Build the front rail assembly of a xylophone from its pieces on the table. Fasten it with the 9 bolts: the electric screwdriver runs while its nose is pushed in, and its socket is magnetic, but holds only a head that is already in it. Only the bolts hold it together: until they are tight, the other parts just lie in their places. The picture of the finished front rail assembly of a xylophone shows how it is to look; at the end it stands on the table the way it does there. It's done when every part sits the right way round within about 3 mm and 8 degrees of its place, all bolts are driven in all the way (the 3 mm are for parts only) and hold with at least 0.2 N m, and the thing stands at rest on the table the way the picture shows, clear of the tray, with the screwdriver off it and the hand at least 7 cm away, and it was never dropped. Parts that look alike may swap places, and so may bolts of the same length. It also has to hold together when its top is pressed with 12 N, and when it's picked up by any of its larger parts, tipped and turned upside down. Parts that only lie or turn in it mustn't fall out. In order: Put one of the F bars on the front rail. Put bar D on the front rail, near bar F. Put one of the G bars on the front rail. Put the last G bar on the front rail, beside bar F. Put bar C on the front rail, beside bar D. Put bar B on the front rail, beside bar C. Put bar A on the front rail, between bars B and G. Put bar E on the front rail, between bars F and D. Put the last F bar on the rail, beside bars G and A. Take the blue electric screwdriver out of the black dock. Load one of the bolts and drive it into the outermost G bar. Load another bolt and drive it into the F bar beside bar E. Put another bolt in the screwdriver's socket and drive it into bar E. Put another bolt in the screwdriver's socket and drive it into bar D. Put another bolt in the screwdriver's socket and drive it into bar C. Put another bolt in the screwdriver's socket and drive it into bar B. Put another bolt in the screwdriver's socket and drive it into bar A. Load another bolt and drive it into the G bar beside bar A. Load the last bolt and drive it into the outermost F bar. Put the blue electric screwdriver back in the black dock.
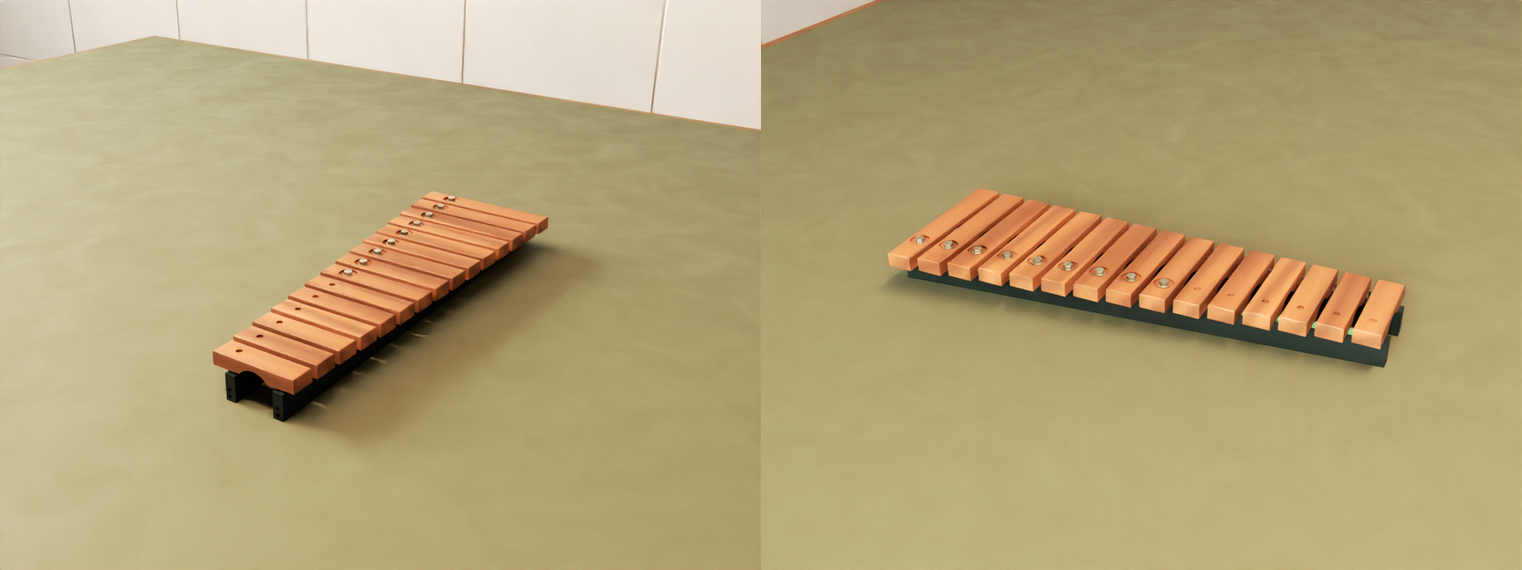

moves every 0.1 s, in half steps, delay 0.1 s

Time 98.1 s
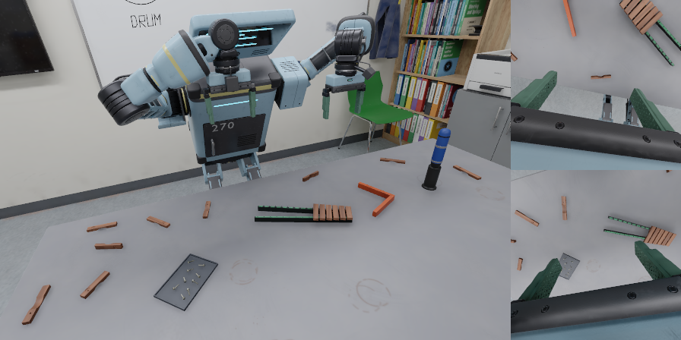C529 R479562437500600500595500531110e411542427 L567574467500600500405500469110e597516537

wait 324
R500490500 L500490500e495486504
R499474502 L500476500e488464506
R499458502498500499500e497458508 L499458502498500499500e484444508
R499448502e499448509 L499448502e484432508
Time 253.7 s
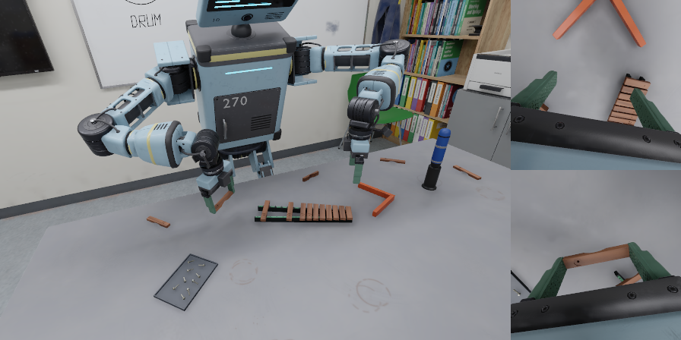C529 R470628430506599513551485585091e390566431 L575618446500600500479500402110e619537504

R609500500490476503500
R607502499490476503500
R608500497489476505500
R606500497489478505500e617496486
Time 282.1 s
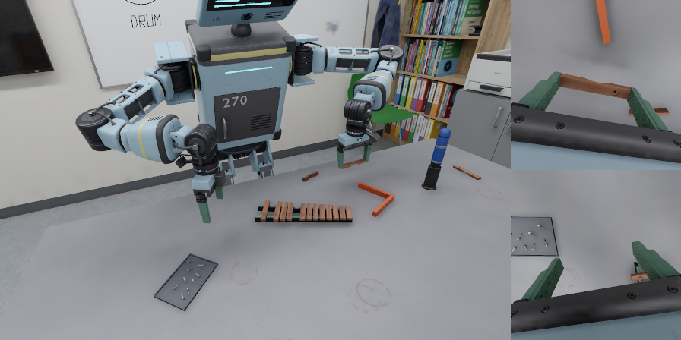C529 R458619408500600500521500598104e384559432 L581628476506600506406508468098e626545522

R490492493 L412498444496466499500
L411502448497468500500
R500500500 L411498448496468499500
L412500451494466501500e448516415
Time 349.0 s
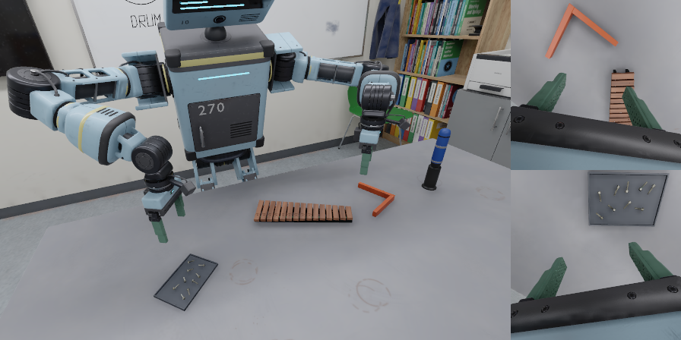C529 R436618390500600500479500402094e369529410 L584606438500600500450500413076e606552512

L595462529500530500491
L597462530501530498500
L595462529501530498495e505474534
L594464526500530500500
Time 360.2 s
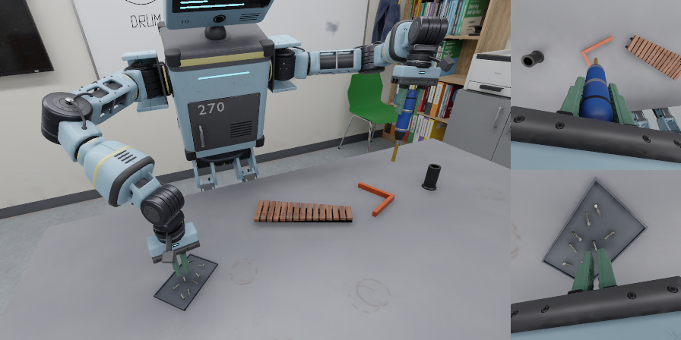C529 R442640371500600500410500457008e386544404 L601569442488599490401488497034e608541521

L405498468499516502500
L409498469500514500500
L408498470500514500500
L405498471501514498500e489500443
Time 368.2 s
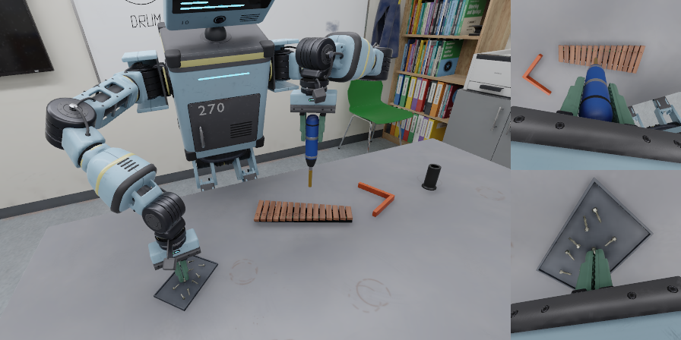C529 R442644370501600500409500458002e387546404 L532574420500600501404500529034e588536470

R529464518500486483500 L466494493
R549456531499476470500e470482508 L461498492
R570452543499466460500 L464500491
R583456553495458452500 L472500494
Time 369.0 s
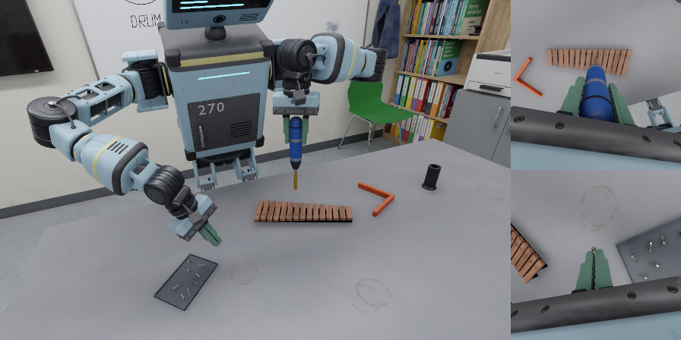C529 R470628388552585506450536421002e375550408 L521575418500600501404500529034e581536463

R591490558479466448500
R593490560475468445500
R594492561472472443500
R588492556471478445500
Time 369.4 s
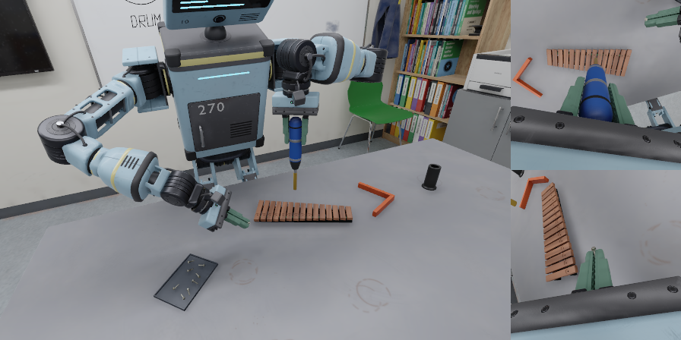C529 R490626401579560511486535407002e377566411 L521575418500600501404500529034e581536463

R579492555470482449500
R576494552471486452500
R579496552471488455500
R576498545475492460500
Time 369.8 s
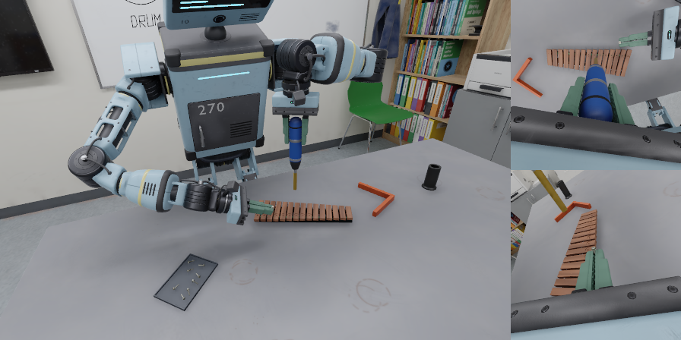C529 R508624413595529513509514401002e384594425 L521574418500600501404500529034e581536463

R568500532482496470500
R554502521490498483500
R535504510 L500498500
R519504504
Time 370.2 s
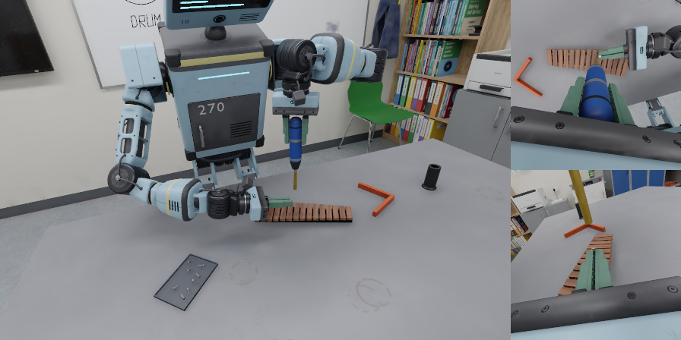C529 R521624419598513514514501401002e395606436 L522574418500600500404500529034e581536463

hold
hold
hold
hold
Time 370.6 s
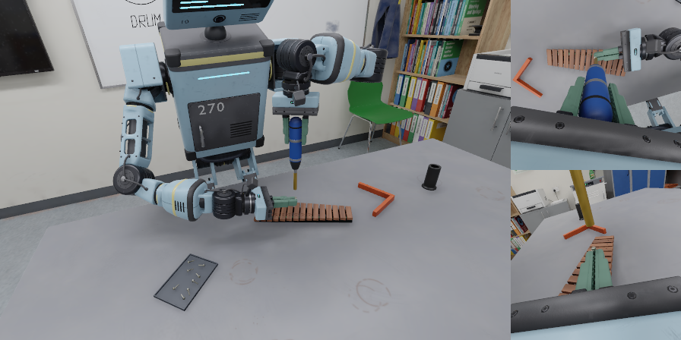C529 R523624420598513514514501401002e396606436 L521575418500600501404500529034e581536463

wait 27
L500500500
L502506501
L502514504
L503522507
L501526506
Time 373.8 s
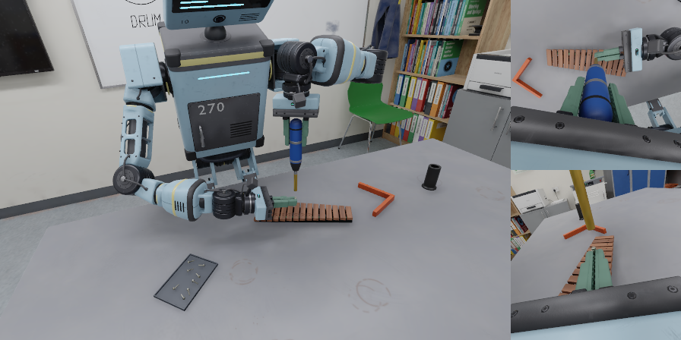C529 R523624420598513514514501401002e396606436 L522577418500600500404500529034e582538464

L499522504
L500516503
R500498500 L502510501
L502506501
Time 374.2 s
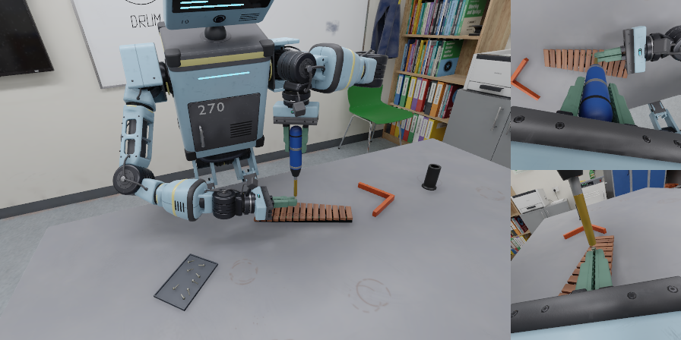C529 R523624420598513514514501401002e396606435 L522582419500600500404500529034e583540465

L500502500
hold
L500500500
hold
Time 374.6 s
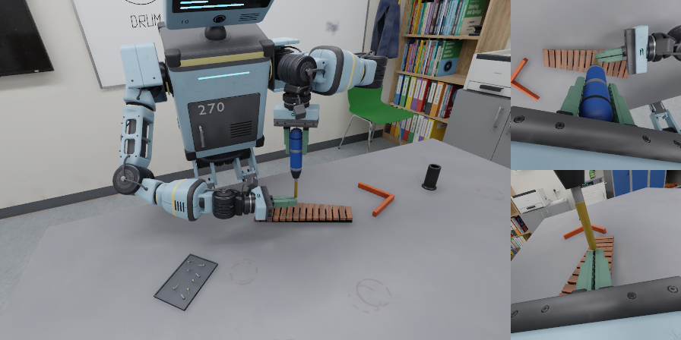C529 R523624420598513514514501401002e396606435 L522583419500600501404500529034e583540465

R500498500498500499500 L502500501
L502500501
L500500503
L499500502
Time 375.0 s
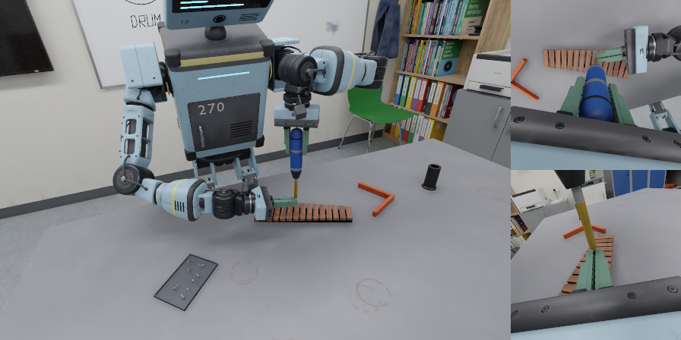C529 R523624420598513514514500401002e396606435 L522583419500600500404500529034e583541465

L497500500
L497500498
hold
L500500497
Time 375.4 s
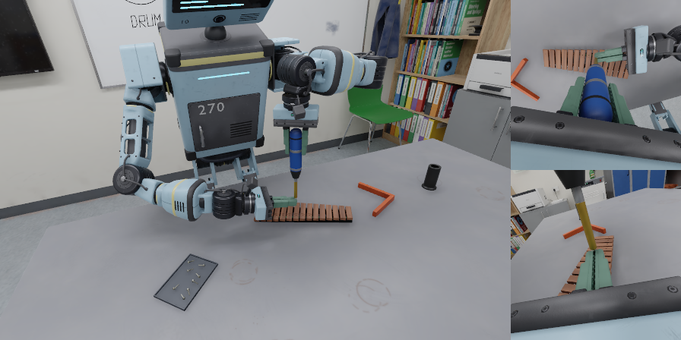C529 R522624419598513513514500401002e396606435 L522583419500600501404500529034e583540464

L502500497
L504500498
L503500500
hold
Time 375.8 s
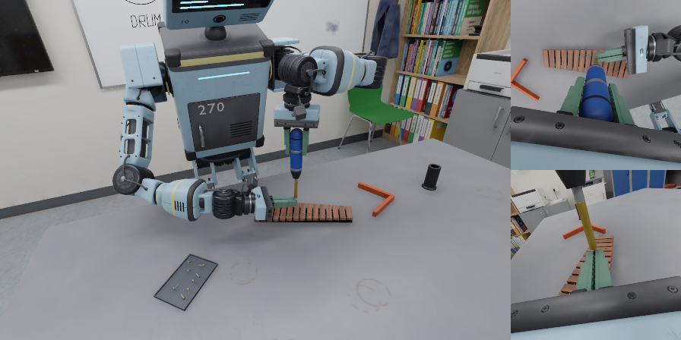C529 R523624419598513513513500401002e396606435 L522583419500600501404499529034e583541465

hold
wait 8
L499504502
L496510502
L497512500
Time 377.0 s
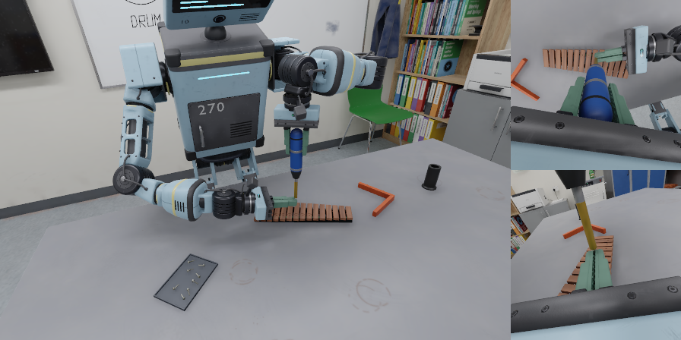C529 R522624420598513513514500401002e396606435 L522583419500600501404500529034e583541465

L500510500
L500506500
hold
L499500502
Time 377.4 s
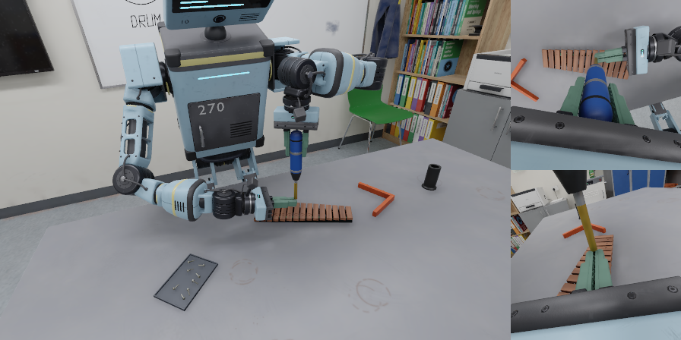C529 R523624419598513513513500401002e396606435 L522584419500600501404500529034e583541465

L499496502
L499494502
L500496500
hold
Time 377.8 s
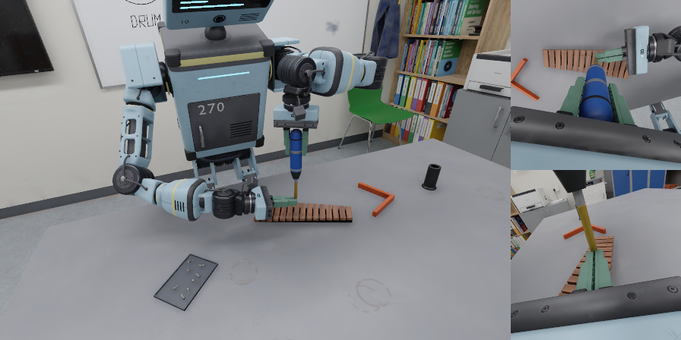C529 R523624419598513513514500401001e396606435 L522583419500600500404500529034e583541465

L500498500
hold
hold
hold
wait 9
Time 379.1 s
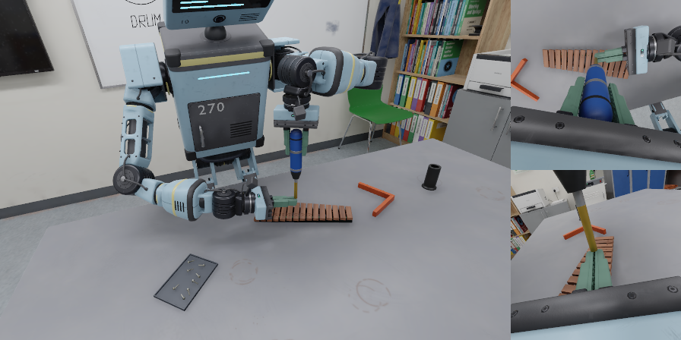C529 R523624419598513513514500401001e396606436 L522583419500600501404500529034e583541465

hold
hold
hold
hold
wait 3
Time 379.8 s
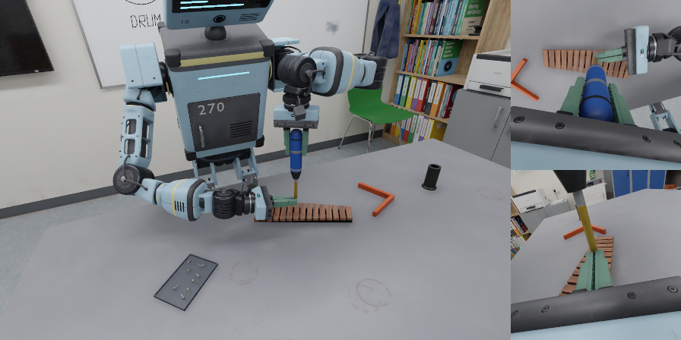C529 R523624419598513513514500401002e396606436 L522583419500600501404500529034e583541465

hold
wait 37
R500502500500500500514
R500502500500500500513
hold
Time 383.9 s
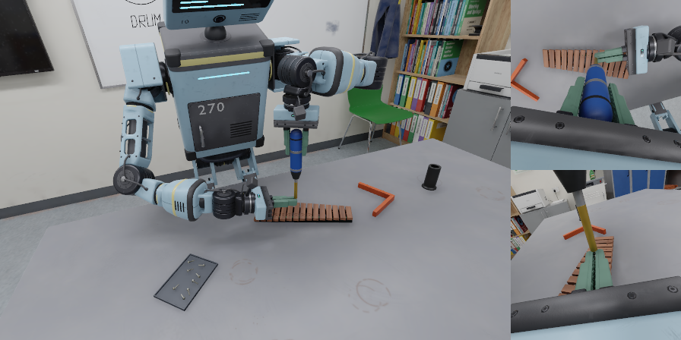C529 R523624419598513513514500401015e396606436 L522583419500600501404500529034e583541465

hold
R497498500
R491498499
R481498496502500501500
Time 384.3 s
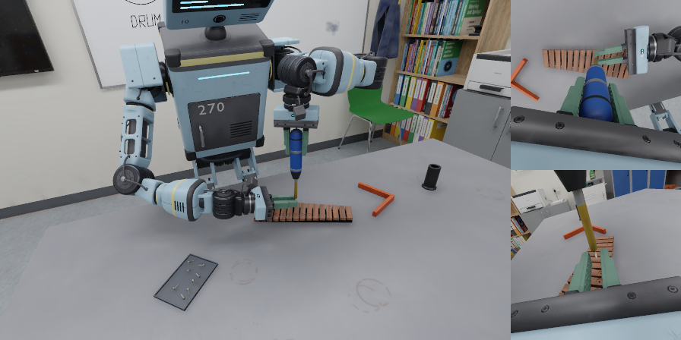C529 R522624419598513513514500401015e395606436 L522583419500600501404500529034e583541465

R469496492507504500500
R456490486514512498500 L504502501
R447486474528522496500 L515506503
R443482463542532496500 L525512506
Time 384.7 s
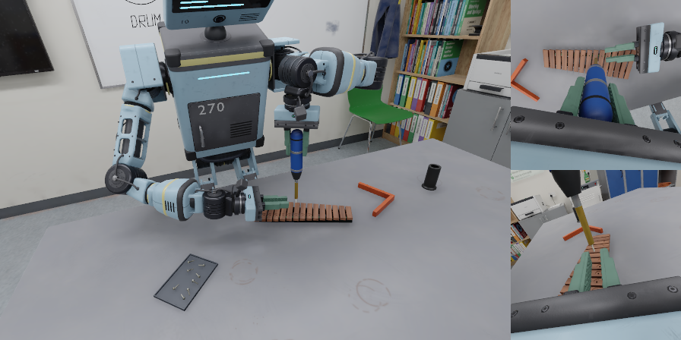C529 R513622416599510506505512401015e386605438 L524584419500600500404500529034e584541466

R440480457554540497500 L534516505
R439480451560546499500 L536520504
R438486450562550503500 L534524505
R434494448563552506500e453416442 L526526504e516506519
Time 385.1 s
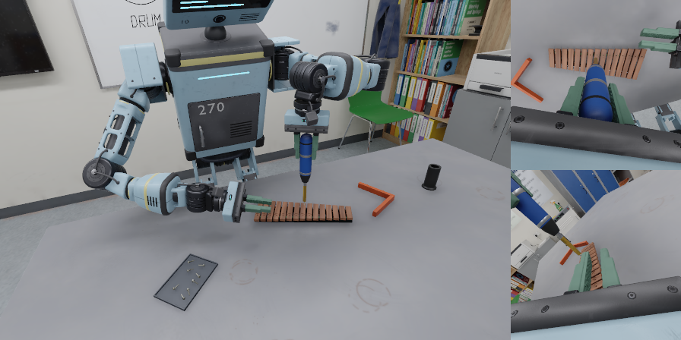C529 R500618406597514478474552419015e372594430 L531589420500600500404500529034e588544471

R430504447563556511500 L516526502
R431510452561554515500 L506520502
R432510454559552518500 L502512501
R433512456559552521503 L500508500
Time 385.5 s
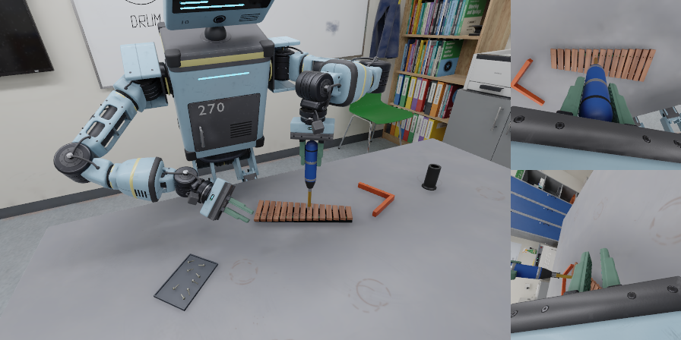C529 R484620395579540453443575467015e366579422 L533594421500600501404500529034e590546473

R432512458560554523500
R428516460561556525494
R427520462562556527500
R427524464562554530497
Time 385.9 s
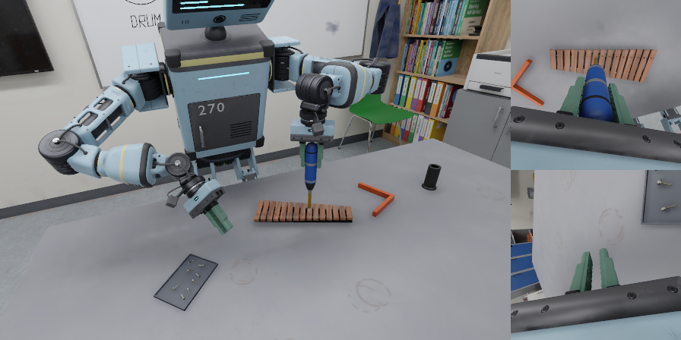C529 R468624386548574453428564528011e366568417 L533595421500600501404500529034e590546473

R431530470563554533500
R434536472563552533500
R439538475558548532500
R448540480551540529500
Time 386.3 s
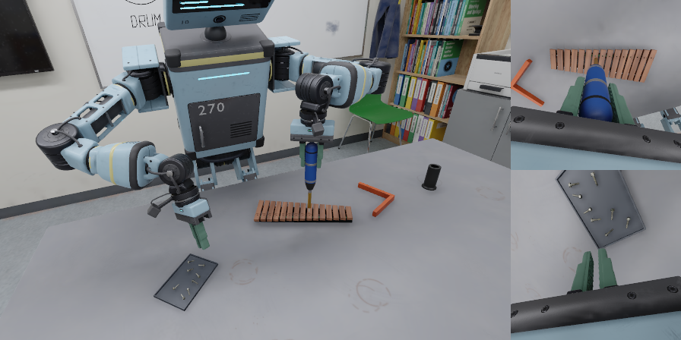C529 R453631380512597481438522575009e373564412 L533595421500600501404500529034e590546473

R463538486538530520500
R476536492523520512500
R488530496511510508500
R497520498
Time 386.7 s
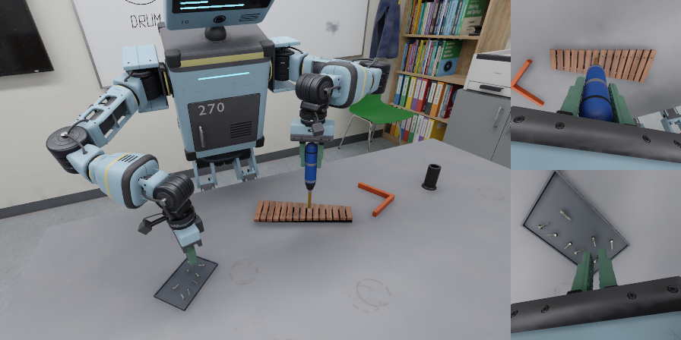C529 R447639378500600500450500587009e379566410 L533594421500600501404500529034e590546473

hold
hold
hold
hold
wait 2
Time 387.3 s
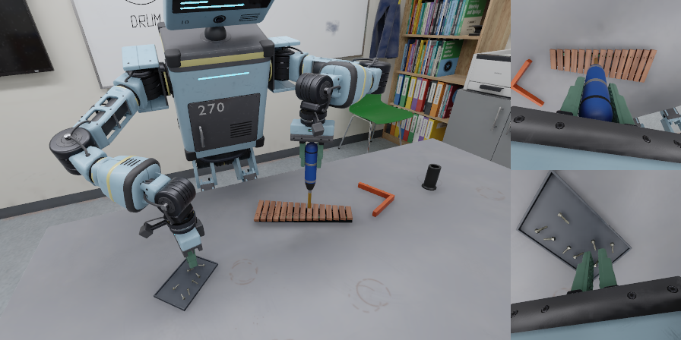C529 R447640378499600500450499587009e380567410 L533594421500600501404500529034e590546473

hold
hold
hold
hold
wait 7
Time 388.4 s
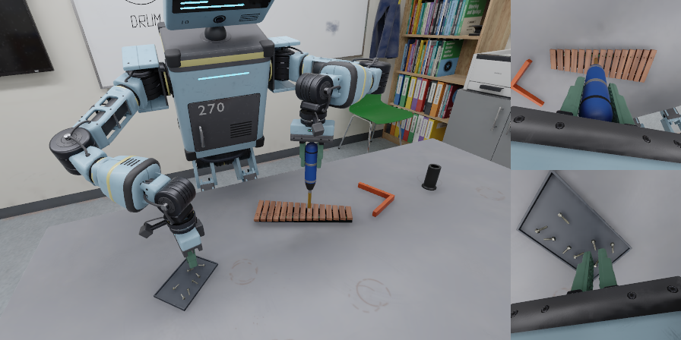C529 R447640378499600500450499587009e380567410 L533594421500600501404500529034e590546473

hold
hold
hold
hold
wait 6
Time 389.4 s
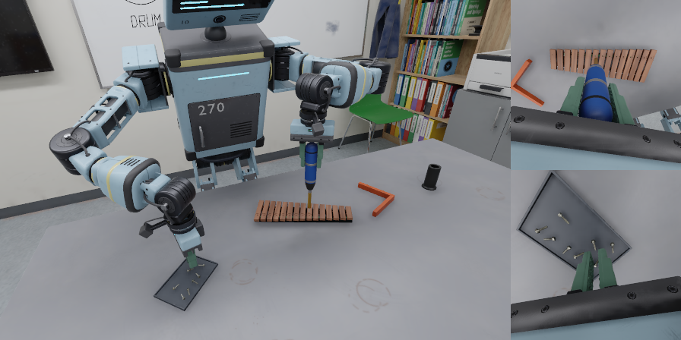C529 R447640378499600500450499587009e380567410 L533594421500600501404500529034e590546473

hold
hold
hold
hold
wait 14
